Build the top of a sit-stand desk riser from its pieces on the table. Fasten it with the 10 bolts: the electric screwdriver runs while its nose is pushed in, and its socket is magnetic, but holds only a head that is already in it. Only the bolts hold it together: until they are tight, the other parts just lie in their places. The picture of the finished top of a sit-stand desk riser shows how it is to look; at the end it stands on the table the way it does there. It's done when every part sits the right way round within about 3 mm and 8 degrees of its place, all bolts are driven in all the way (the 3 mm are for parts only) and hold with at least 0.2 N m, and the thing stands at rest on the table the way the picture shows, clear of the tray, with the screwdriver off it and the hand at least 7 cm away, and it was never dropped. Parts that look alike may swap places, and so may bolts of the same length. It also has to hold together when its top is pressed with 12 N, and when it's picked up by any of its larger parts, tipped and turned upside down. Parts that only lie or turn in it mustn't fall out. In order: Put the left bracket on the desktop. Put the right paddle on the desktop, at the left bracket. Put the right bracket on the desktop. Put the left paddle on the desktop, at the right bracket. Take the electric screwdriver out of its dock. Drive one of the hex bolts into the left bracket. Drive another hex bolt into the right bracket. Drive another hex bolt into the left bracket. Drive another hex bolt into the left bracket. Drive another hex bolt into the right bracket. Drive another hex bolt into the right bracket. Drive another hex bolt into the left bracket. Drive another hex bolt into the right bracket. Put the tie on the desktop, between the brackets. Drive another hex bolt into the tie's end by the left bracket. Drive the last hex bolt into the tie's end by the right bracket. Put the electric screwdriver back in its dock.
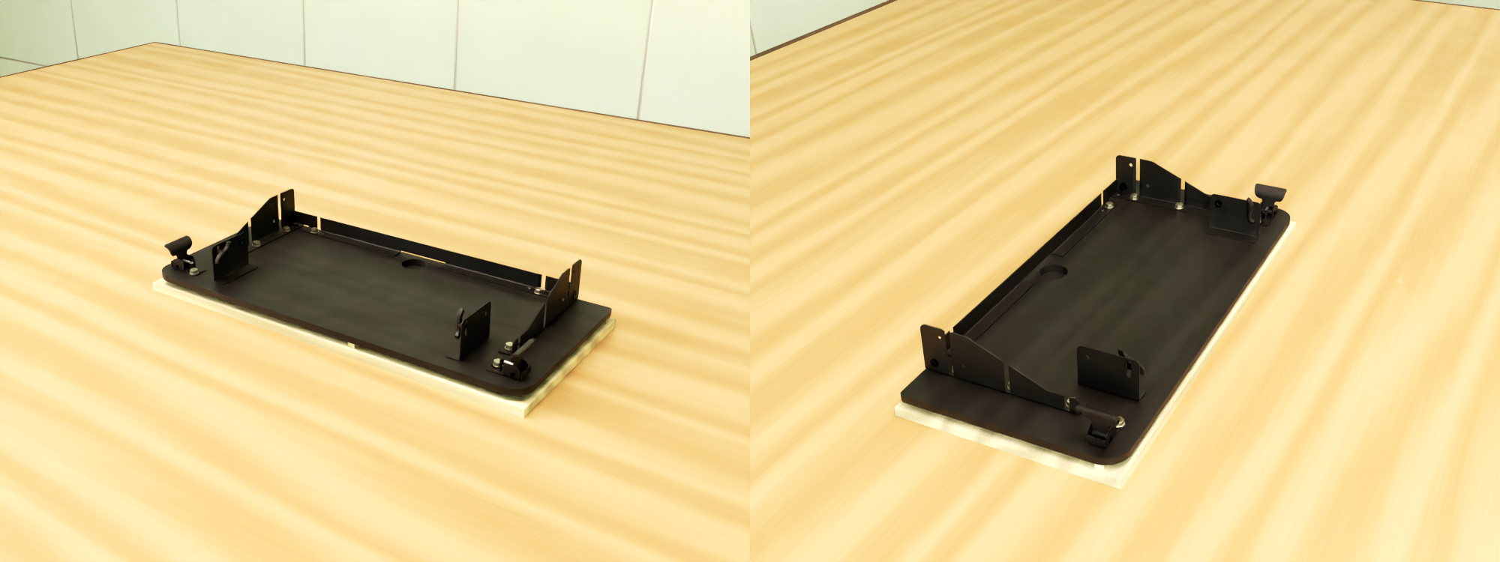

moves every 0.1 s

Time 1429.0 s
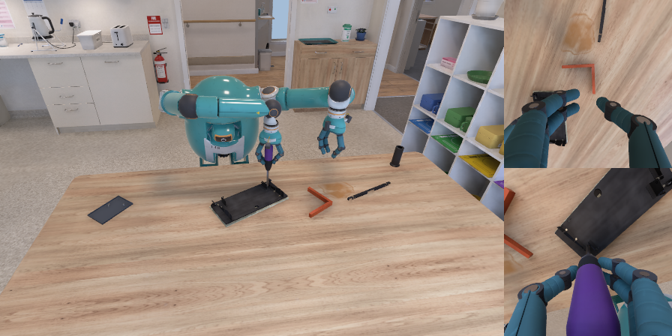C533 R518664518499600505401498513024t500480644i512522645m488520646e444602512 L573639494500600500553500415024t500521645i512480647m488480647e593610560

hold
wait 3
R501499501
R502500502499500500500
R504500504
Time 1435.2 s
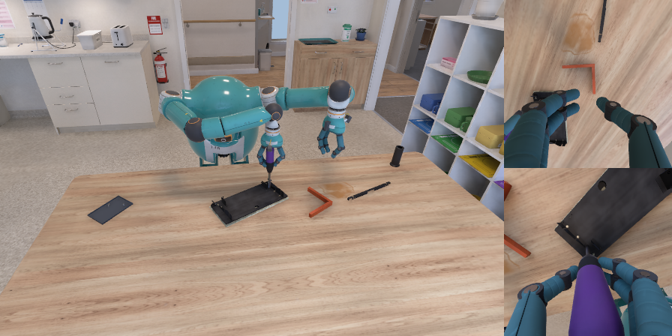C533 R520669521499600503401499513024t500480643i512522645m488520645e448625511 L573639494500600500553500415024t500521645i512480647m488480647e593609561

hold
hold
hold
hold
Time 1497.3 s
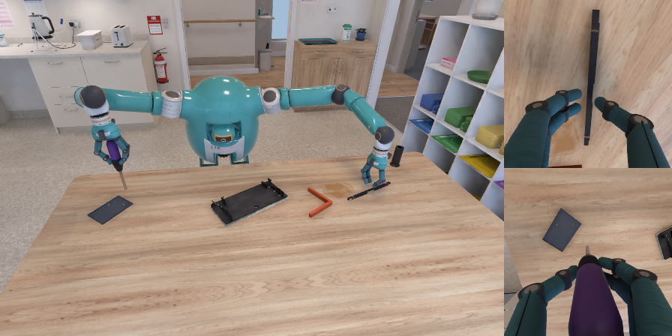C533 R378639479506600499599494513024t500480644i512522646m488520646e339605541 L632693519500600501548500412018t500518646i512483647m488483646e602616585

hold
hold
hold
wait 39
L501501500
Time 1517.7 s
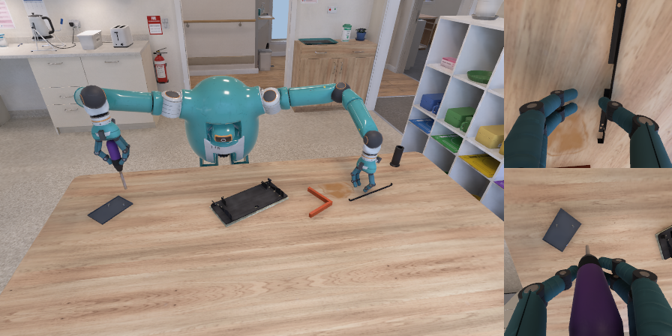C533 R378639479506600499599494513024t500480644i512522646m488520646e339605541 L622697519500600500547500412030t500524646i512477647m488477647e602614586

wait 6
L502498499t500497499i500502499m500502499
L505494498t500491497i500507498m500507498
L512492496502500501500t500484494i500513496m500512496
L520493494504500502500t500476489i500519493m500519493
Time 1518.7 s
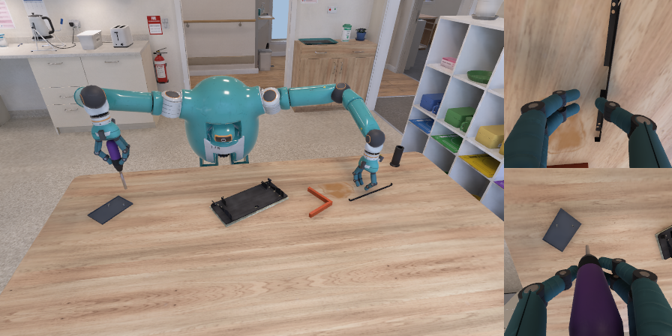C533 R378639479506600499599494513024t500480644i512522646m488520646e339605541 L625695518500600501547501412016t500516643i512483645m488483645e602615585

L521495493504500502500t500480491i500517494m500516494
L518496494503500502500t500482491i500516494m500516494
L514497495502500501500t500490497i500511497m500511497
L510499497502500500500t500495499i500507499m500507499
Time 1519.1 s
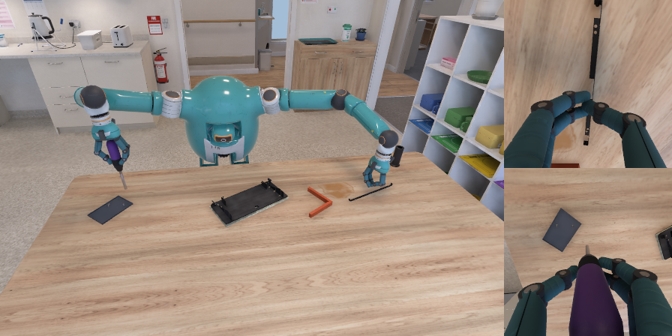C533 R378639479506600499599494513024t500480644i512522646m488520646e339605541 L632693515497600506547507412000t500500637i512496641m488495641e601620577

L505499498t500516508i500489505m500490505
hold
L501500500m500490504
Lt500506503m500495502
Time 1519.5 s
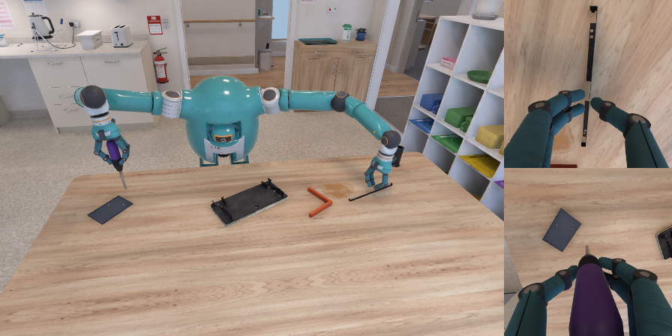C533 R378639479506600499599494513024t500480644i512522646m488520646e339605541 L634693515497600507547508412010t500514644i512487646m488487646e601621575

Lt500502501
hold
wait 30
Rm500479491
hold
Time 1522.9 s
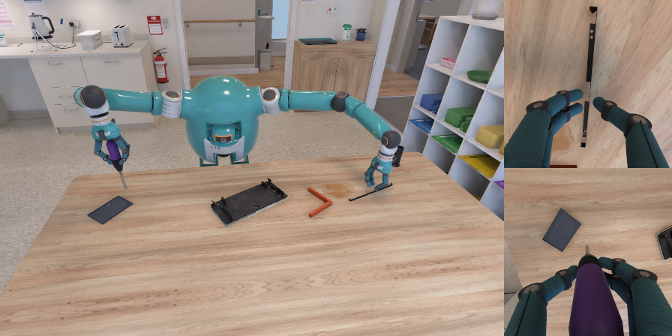C533 R378639479506600499599494513024t500480644i512522646m488520646e339605541 L634693515497600507547508412014t500516645i512485646m488485647e601621575

hold
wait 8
L500501500
L500503500
L500505499
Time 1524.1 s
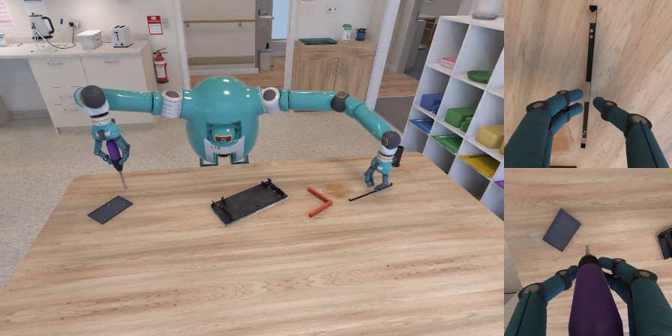C533 R378639479506600499599494513024t500480644i512522646m488520646e339605541 L634694515497600507547508412014t500516645i512485646m488485647e601621575

L500506499
L500506500500501500500
L500506500
L500506500
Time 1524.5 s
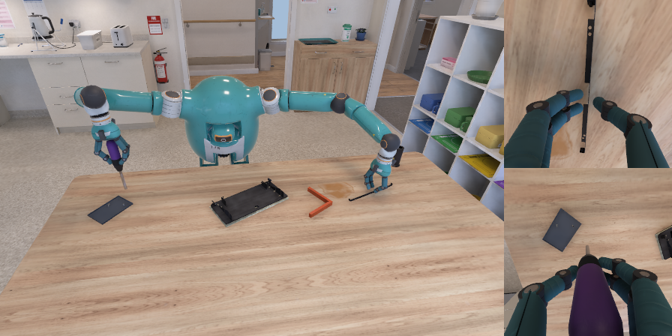C533 R378639479506600499599494513024t500480644i512522646m488520646e339605541 L634697514497600507547508412014t500516645i512485646m488485647e600622574

L500505501
L500505501
L500506500500501501500
Rm500480492 L500506499
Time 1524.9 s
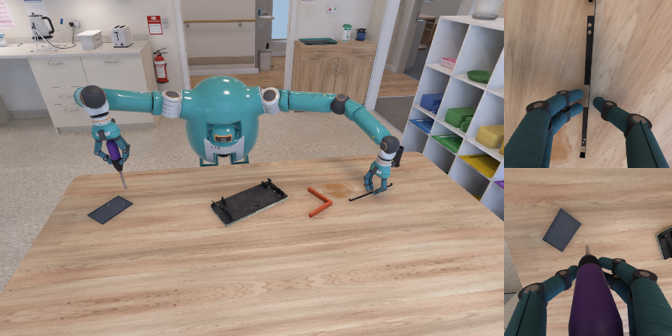C533 R378639479506600499599494513024t500480644i512522646m488520646e339605541 L634699515496600507546508411014t500516645i512485646m488485647e600623574

L500505500500500500500
L500504500
hold
L500502500
L500500500
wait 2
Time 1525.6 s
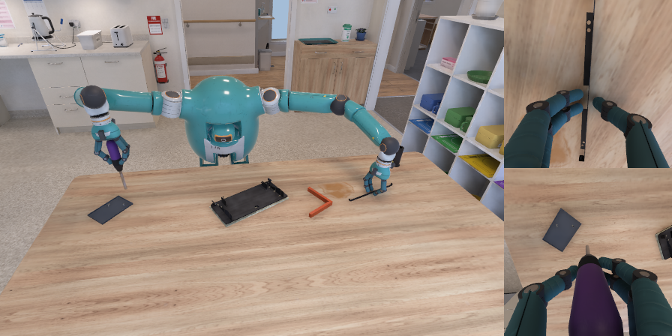C533 R378639479506600499599494513024t500480644i512522646m488520646e339605541 L634700514497600507546508412013t500516645i512485646m488485647e600624574

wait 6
Lt500496500i500504500m500505500
hold
Lt500496500i500504500m500505500
Lt500496500i500504500m500505500
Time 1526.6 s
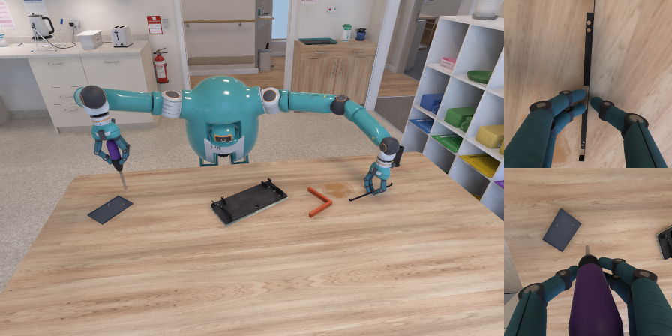C533 R378639479506600499599494513024t500480644i512522646m488520646e339605541 L634700514497600507546508412006t500512645i512489646m488490647e600624574

Lt500496500i500504500m500505500
Lt500496500i500504500m500505500
Lt500496500i500504500m500504500
Lt500501500i500504500m500501499
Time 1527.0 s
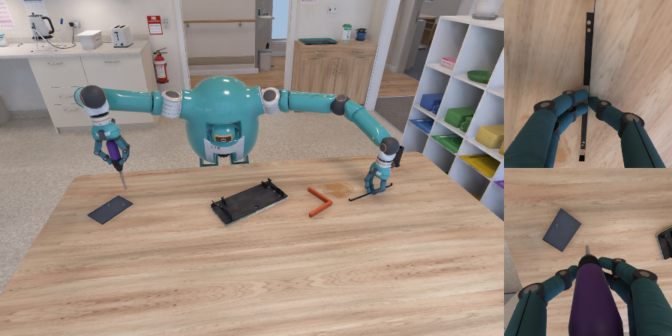C533 R378639479506600499599494513024t500480644i512522646m488520646e339605541 L634700514497600507546508412000t500508646i512493647m488493647e600624574

Lt500491495i500506497m500509496
Lt500479488i500515492m500518491
Lt500470480i500521487m500524486
hold
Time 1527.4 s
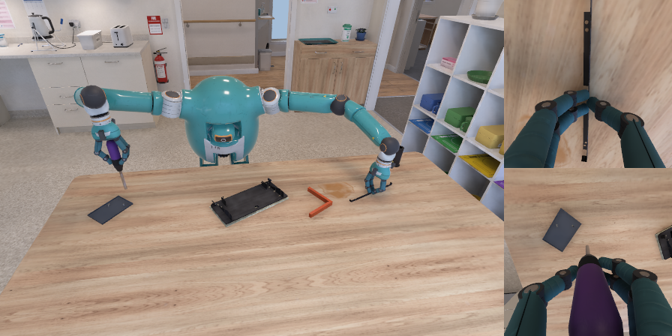C533 R378639479506600499599494513024t500480644i512522646m488520646e339605541 L634700514497600507546508412000t500506644i512495645m488495646e600624574

Lt500472482i500521488
Lt500473482
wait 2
L500498501
L500492501
L500485500
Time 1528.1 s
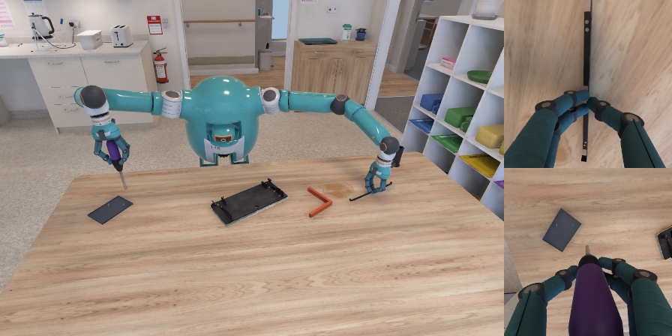C533 R378639479506600499599494513024t500480644i512522646m488520646e339605541 L634699515497600507546508412000t500506644i512495645m488495646e600623574

L500478499
L500474500m500523486
L500473501
L500475501
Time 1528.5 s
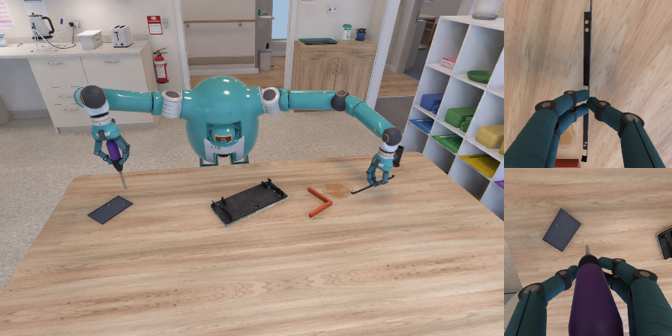C533 R378639479506600499599494513024t500480644i512522646m488520646e339605541 L634688515497600507546508412000t500506644i512495645m488495646e601619576

L500479500
L501484500
L501489500
L500493500
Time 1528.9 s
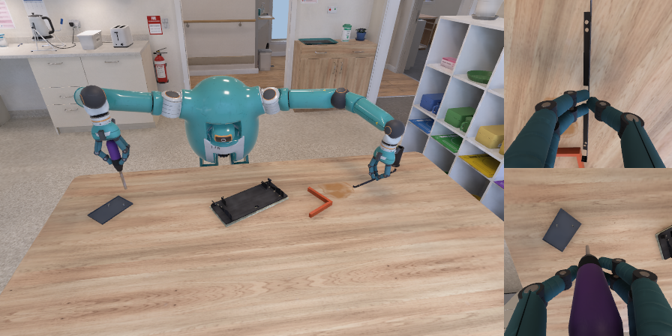C533 R378639479506600499599494513024t500480644i512522646m488520646e339605541 L634681515497600507546508412000t500506644i512495645m488495646e600617576

hold
hold
L500500500
hold
hold
hold
Lt500473483
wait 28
Lm500524486
hold
hold
hold
hold
hold
hold
hold
hold
hold
hold
hold
hold
hold
hold
hold
hold
hold
hold
hold
hold
Lt500474483
hold
hold
hold
hold
hold
hold
hold
hold
hold
hold
hold
hold
hold
hold
hold
Li500522487
hold
hold
hold
L500496500
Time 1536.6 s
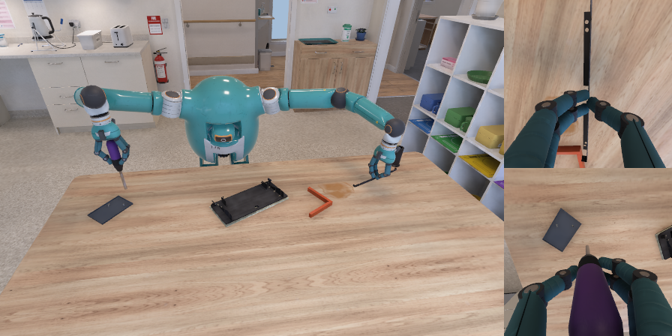C533 R378639479506600499599494513024t500480644i512522646m488520646e339605541 L634680515497600507546508412000t500506644i512495645m488496646e600617576

L499485500
L491478498
L475479492
L461485488
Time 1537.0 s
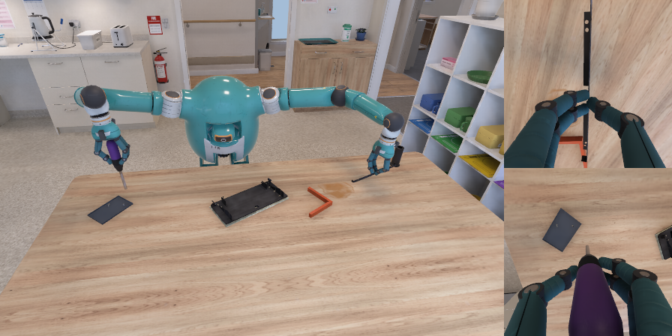C533 R378639479506600499599494513024t500480644i512522646m488520646e339605541 L629673513497600507546508412000t500506644i512495645m488496646e600614577

L454492487
L452497488501499501500
L452499487t500474484
L452500487501499501500
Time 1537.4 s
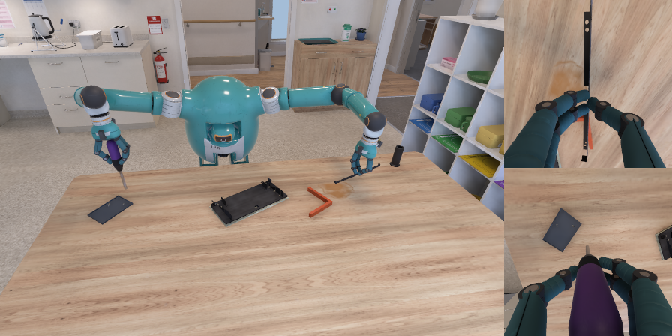C533 R378639479506600499599494513024t500480644i512522646m488520646e339605541 L608671507497600508547508412000t500506644i512495645m488496646e600613577

L452501487
L452501487500499501500e496500487
L452501487500499501500
L452500486501499501500
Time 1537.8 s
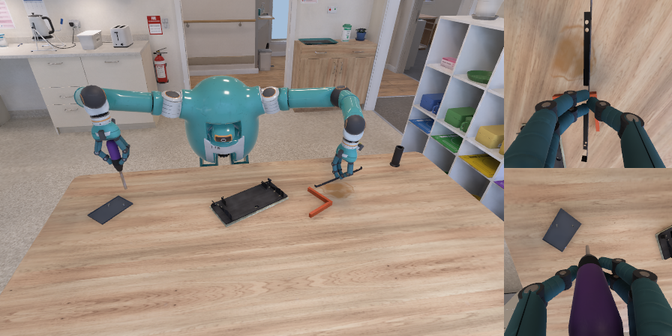C533 R378639479506600499599494513024t500480644i512522646m488520646e339605541 L588671501496600508548509413000t500506644i512495645m488496646e598614571

L453501486501499501500
L452501486500499501500
L452500487500499501500
L452500487501499501500
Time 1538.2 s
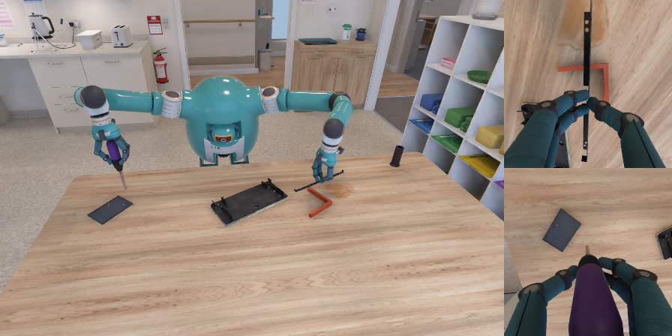C533 R378639479506600499599494513024t500480644i512522646m488520646e339605541 L567671495495600509549510414000t500506644i512495645m488496646e595617561

Ri500476491 L452500487501499501500
L452501487500499501500e483503472
L452501487500499501500
L452502487501499501500
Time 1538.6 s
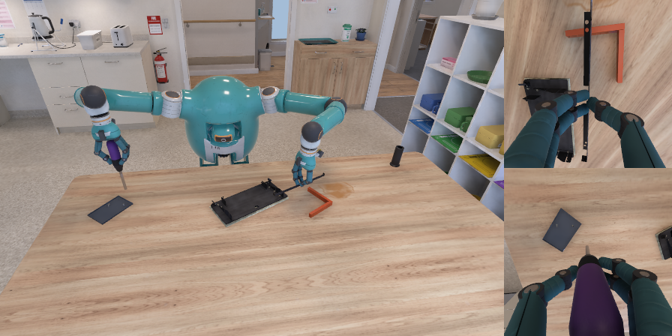C533 R378639479506600499599495513024t500480644i512522646m488520646e339605541 L546672490494599509551511415000t500506644i512495645m488496646e587619548

L452502487
L452502487500499501500
L452503487
L453507487500499501500
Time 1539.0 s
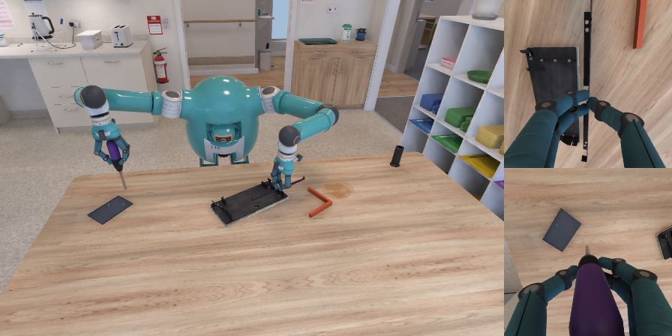C533 R378639479506600499599495513024t500480644i512522646m488520646e339605541 L525673484493599510552512415000t500506644i512495645m488496646e576622536

L456515488
L465522491500499500500
L481527495
Ri500476490 L493526498
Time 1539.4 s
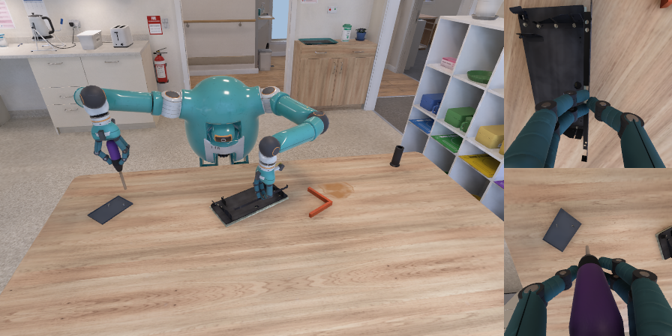C533 R378639479506600499599494513024t500480644i512522646m488520646e339605541 L510682480493599511553513416000t500506644i512495645m488496646e566627528

L499520500
L500513500
hold
hold
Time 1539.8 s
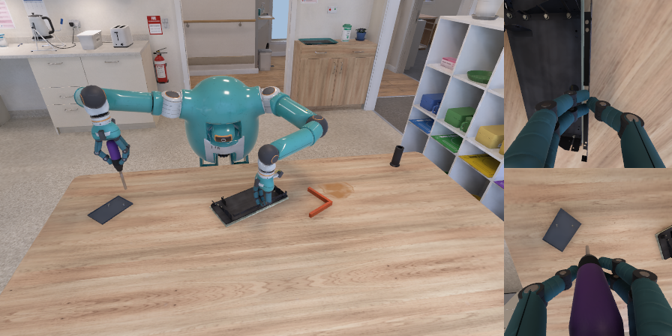C533 R378639479506600499599494513024t500480644i512522646m488520646e339605541 L510688479493599511553513416000t500506644i512495645m488496646e565630528

hold
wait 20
Lm500524485
hold
hold
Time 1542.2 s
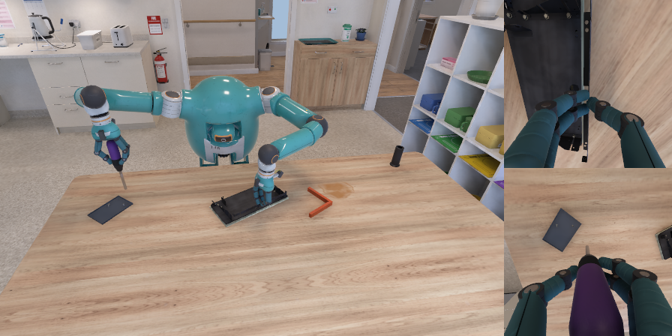C533 R378639479506600499599494513024t500480644i512522646m488520646e339605541 L510688479492599510553513416000t500506644i512495645m488496646e566630528

hold
hold
hold
hold
hold
hold
hold
hold
hold
hold
hold
hold
hold
Lm500524486
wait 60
Lt500475485
hold
hold
hold
hold
hold
hold
hold
hold
hold
hold
hold
hold
hold
hold
L500500502
L498500504
L496501507e501497501
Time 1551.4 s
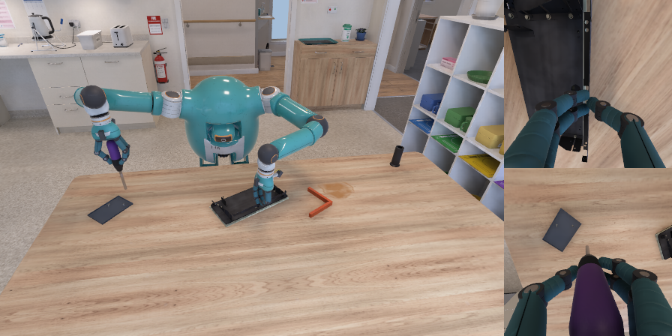C533 R378639479506600499599494513024t500480644i512522646m488520646e339605541 L509688481492599510553513416000t500506644i512495645m488496646e566630528

L495501509501500500500
L495501510
L497503508502500499500
L498503504
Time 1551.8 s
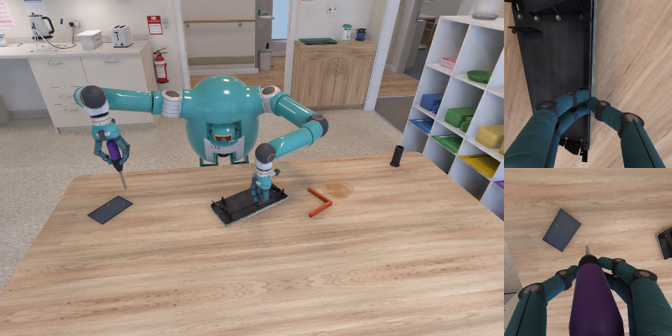C533 R378639479506600499599494513024t500480644i512522646m488520646e339604541 L507689484493599512553514416000t500506644i512495645m488496646e566629528

L499503501501500499500
L499502500501500499500
L499501499
L498500499
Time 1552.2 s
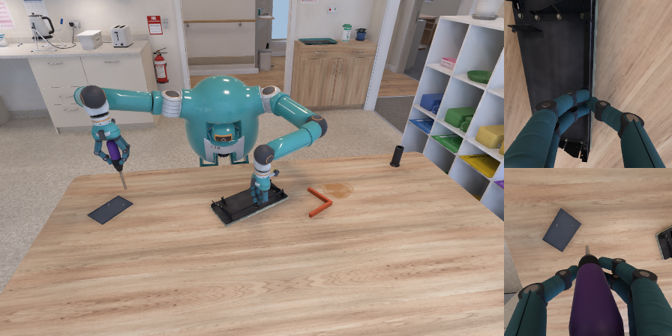C533 R378639479506600499599494513024t500480644i512522646m488520646e339604541 L507690484494599513553514416000t500506644i512495645m488496646e565630528

L499500499
L499501499
L500503500
L500504500499500501500
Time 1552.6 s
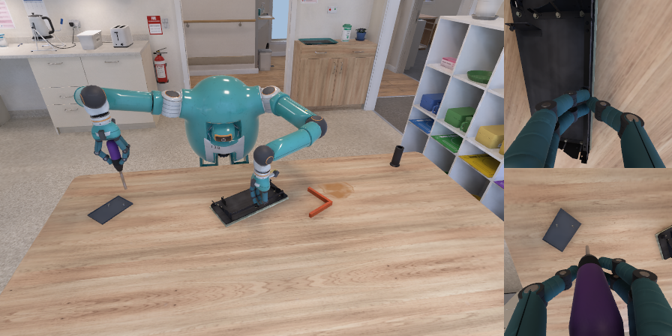C533 R378639479506600499599494513024t500480644i512522646m488520646e339604541 L507690484494599513553514416000t500506644i512495645m488496646e565630528

L500505500
L500505500499500501500
L500507500499500501500
L501507500499500501500
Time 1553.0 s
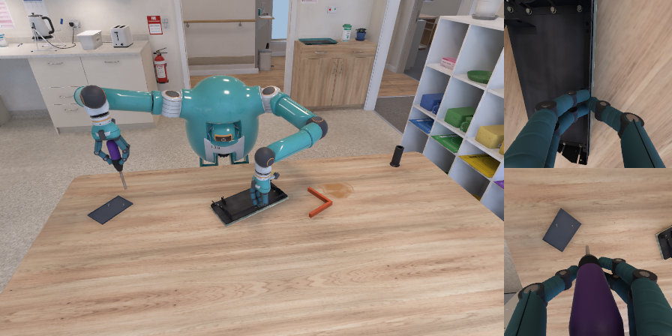C533 R378639479506600499599494513024t500480644i512522646m488520646e339604541 L507693484492599512553514416000t500506644i512495645m488496646e566631528

L501507500
L500505500
L500504500
hold
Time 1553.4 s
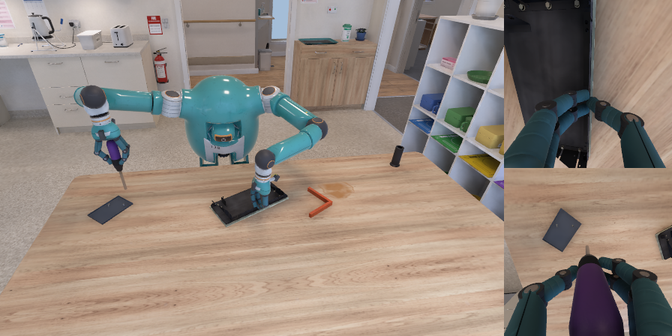C533 R378639479506600499599494513024t500480644i512522646m488520646e339604541 L507695484492599511553514416000t500506644i512495645m488496646e566633529

hold
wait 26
L500501501
hold
L500502500
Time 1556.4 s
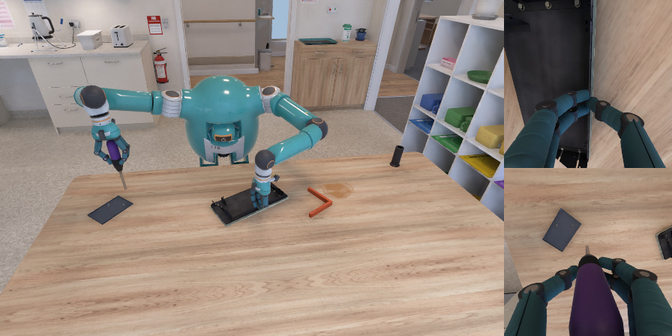C533 R378639479506600499599494513024t500480644i512522646m488520646e339604541 L507696484492599511553514416000t500506644i512495645m488496646e566633529

L500502500
L500502500
L500502500
hold
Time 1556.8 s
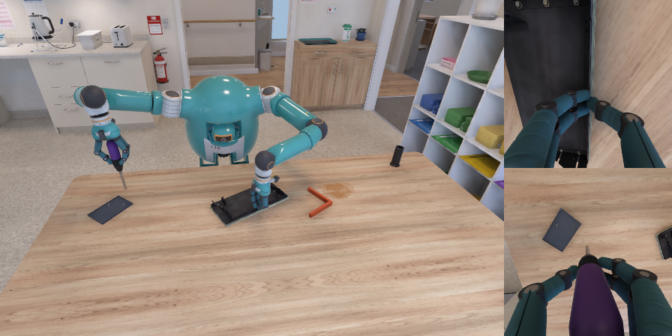C533 R378639479506600499599494513024t500480644i512522646m488520646e339604541 L507696484492599511553514416000t500506644i512495645m488496646e566633529

L500501500
hold
L500502500
hold
hold
